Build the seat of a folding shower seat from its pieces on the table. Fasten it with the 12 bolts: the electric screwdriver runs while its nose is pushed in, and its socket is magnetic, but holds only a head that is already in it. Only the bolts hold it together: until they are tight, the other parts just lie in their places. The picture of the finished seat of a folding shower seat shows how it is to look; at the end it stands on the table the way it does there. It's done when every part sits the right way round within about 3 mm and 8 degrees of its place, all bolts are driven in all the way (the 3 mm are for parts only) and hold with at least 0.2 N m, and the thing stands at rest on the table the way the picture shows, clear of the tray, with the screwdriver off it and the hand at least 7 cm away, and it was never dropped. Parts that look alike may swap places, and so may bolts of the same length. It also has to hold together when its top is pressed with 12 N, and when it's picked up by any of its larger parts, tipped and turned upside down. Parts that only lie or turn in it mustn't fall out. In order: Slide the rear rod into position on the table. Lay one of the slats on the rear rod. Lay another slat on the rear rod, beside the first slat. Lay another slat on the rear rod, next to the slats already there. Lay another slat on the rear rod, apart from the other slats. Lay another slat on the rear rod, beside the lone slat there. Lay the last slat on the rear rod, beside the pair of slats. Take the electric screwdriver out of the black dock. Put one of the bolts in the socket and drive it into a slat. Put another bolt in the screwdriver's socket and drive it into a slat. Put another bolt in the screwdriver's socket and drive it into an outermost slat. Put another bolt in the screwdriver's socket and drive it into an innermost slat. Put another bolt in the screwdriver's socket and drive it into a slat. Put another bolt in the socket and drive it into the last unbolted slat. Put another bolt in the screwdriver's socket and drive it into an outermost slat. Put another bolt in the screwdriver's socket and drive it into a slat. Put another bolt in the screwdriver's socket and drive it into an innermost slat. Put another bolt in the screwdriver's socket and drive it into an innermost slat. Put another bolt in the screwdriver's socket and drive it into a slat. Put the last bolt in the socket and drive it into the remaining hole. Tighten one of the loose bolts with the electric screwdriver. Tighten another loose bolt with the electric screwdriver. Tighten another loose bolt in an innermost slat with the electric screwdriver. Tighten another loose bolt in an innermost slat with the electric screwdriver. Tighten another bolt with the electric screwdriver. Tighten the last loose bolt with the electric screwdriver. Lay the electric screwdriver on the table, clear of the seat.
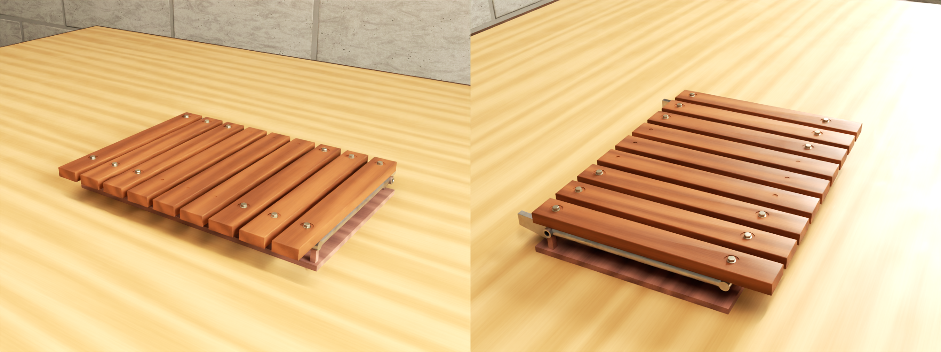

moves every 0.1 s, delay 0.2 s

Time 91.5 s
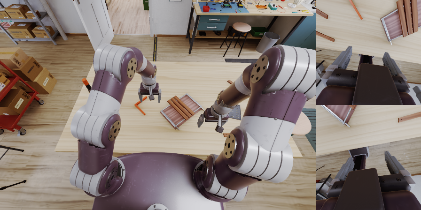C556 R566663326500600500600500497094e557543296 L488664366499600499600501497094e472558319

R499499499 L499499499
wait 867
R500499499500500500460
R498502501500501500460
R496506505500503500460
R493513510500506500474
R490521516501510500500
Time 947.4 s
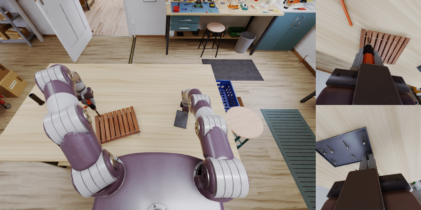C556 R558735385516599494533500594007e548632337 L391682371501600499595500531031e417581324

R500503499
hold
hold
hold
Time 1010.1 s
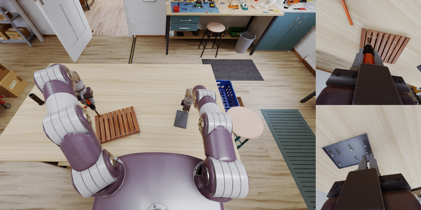C556 R553729386500600500535500594012e551621338 L391681371501600499595500531031e417580324

R497496501
hold
hold
hold
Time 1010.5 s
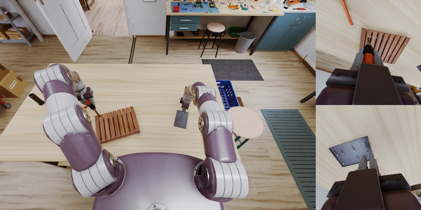C556 R551725387500600500535500594012e550617338 L391681371501600499595500531031e417580324

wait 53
R501499499500500500497
R502502498500500500505
R505507496
R508513495
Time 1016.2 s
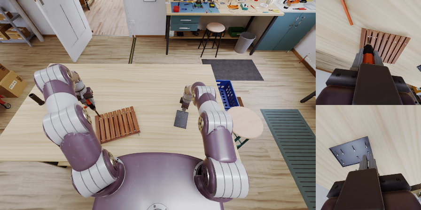C556 R551725387500600500535500594007e550618338 L391681371501600499595500531031e417580324

R511518494
R510517495
R507514495
R503510497
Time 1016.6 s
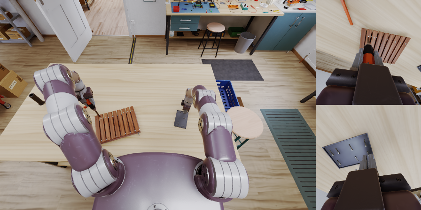C556 R555732386500600499535501594007e552623338 L391681371501600499595500531031e417580324

R501508499
R500505500
R500503499
R500503499
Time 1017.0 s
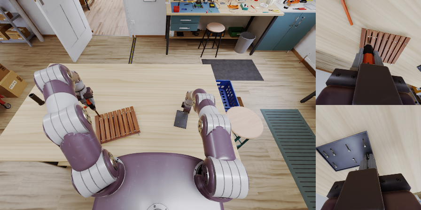C556 R556736385500600500535500594006e553629337 L391681371501600499595500531031e417580324

hold
hold
R500503498
hold
hold
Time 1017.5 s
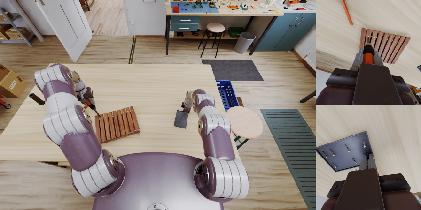C556 R556736386500600500535500594006e553629337 L391681371501600499595500531031e417580325

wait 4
R500501499
R500498499
R499493499
R497486500500500501506
R495480500
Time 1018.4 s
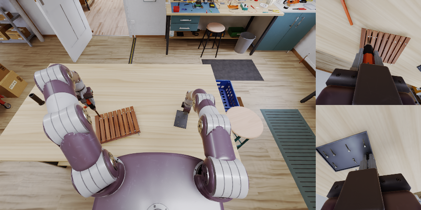C556 R555735385500600500535500594007e552627337 L391681371501600498595500531031e417580324

R494478501
R493481502
R493485502
R495492501
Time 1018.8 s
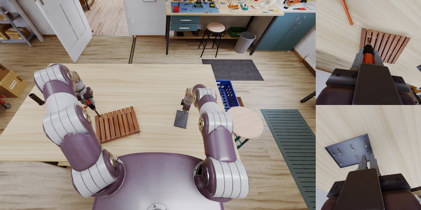C556 R552727387499600500535500594012e551619338 L391681371501600499595500531031e417580324

R498497500
hold
hold
hold
hold
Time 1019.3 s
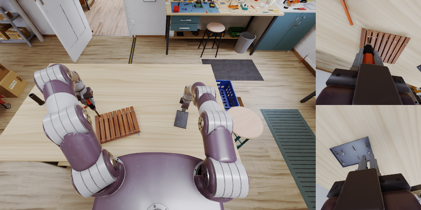C556 R551725387499600500535501594012e550618338 L391681371501600499595500531031e417580324

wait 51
R501499499500500500496
R502502498
R505507496
R508513495
R511517495
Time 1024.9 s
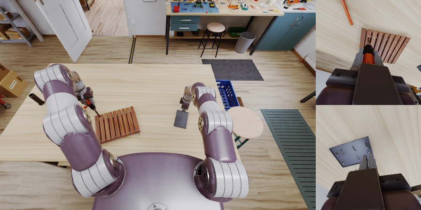C556 R552727387499600499535501594007e550619338 L391681371501600499595500531031e418580324

R510517496
R507514496
R504510498
R502506499
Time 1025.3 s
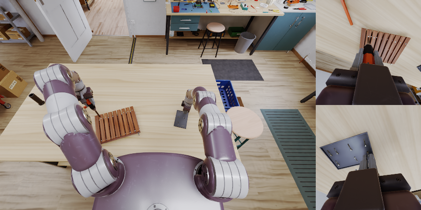C556 R555734385499600499535501594007e553626337 L391681371501600499595500531031e417580324

R501504499
R501503499
R501503499
hold
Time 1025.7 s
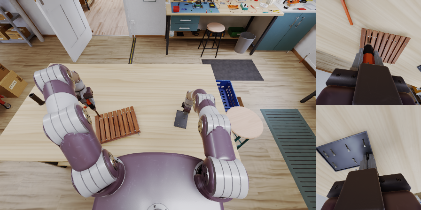C556 R556736386499600500535501594006e553629337 L391681371501600499595500531031e417580324

hold
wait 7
R500501499
R500499499
R499494499
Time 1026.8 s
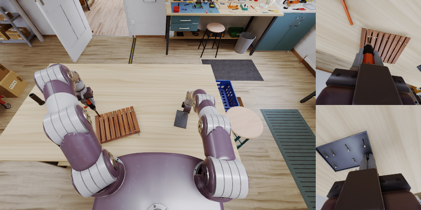C556 R556736386499600500535501594006e553630337 L391681371501600499595500531031e418580325

R498487499501500500506
R495481501
R493478502500500500500
R493480502
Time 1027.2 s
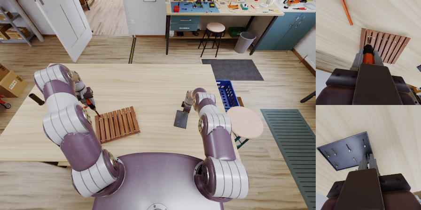C556 R555733385499600500535500594013e552623337 L391681371501600498595500531031e417580324

R494485501
R496491501
R498496500
R499499499
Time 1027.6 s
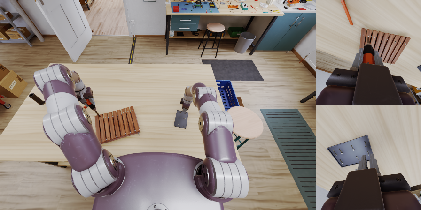C556 R552725387500600500535500594013e550617338 L391681371501600499595500531031e417580324

hold
hold
hold
hold
hold
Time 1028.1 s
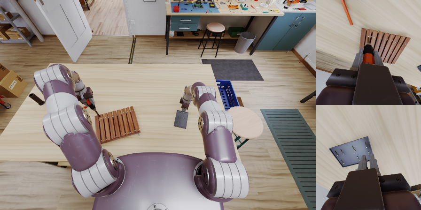C556 R551725387499600500535500594013e550618338 L391681371501600499595500531031e417580324

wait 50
R502501498500500500496
R505506497
R508512496
R511518495
R511518495
R507514496
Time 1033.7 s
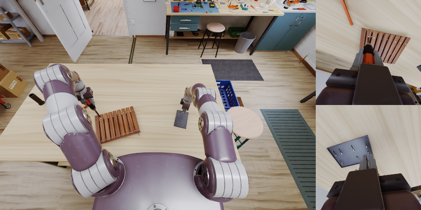C556 R553729386499600500535501594007e552623338 L391681371501600499595500531031e417580324

R503510498
R501508499
R500505499
R500503499
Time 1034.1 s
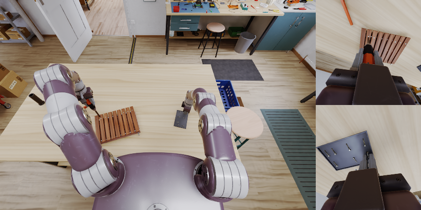C556 R555736385499600500535501594007e553629337 L391681371501600499595500531031e417580324

R500504499
hold
hold
hold
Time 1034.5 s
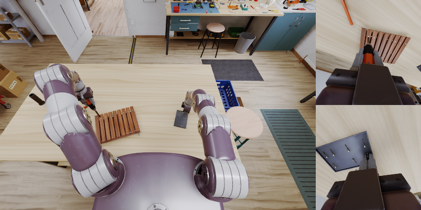C556 R556736386500600500535500594006e553630337 L391681371501600499595500531031e417580325

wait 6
R500502498
R500499498
R499494499
R497487499500500500505
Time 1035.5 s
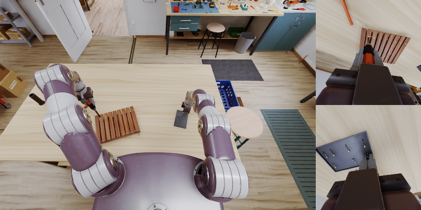C556 R556736386500600500535500594007e553629337 L391681371501600499595500531031e417580325

R495481500
R493479501
R492480502
R493484501
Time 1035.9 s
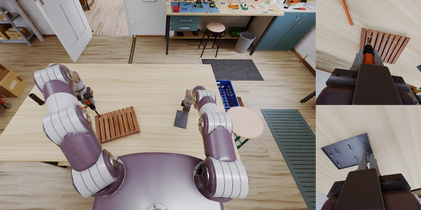C556 R553729386500600500535500594012e551621338 L391681371501600499595500531031e417580324

R495491500
R497496500
hold
hold
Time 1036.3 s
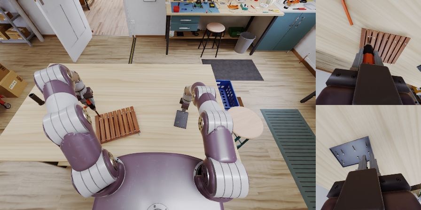C556 R551725387500600500535500594012e550617338 L391681371501600499595500531031e417580324

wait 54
R502501498500500500496
R505505497
R508511496
R511516495500500501504
